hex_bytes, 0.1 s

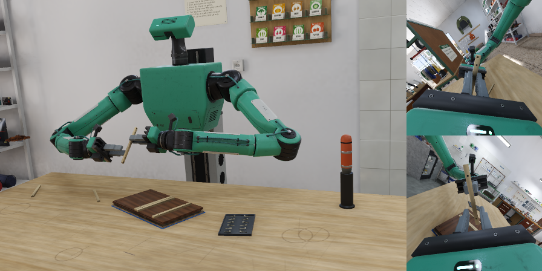R -329 344 1570, 90 0 -44, -31 -71 -64, 24. L -281 308 1586, -90 0 44, 31 71 64, 9. Base. Camera 528, -1 19 98, 100 8 0

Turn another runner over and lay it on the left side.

800801838800800800C72800800800800800800FEE800800800
